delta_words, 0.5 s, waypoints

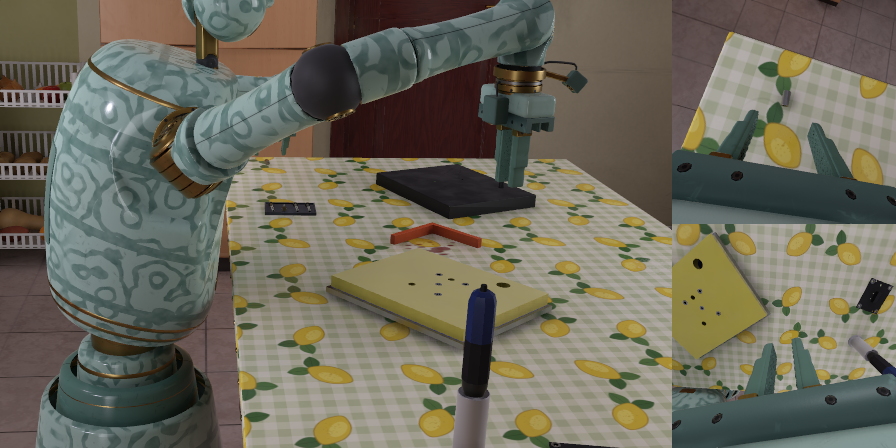R 256 326 1252, 0 100 0, 43 0 -90, 20. L -148 566 2345, -12 83 54, 98 0 21, 60. Base. Camera 617, 1 31 95, 100 -4 0

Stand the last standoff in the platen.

R right 0 L down 13 away 3 tipaway 6 tipleft 1 B500500500
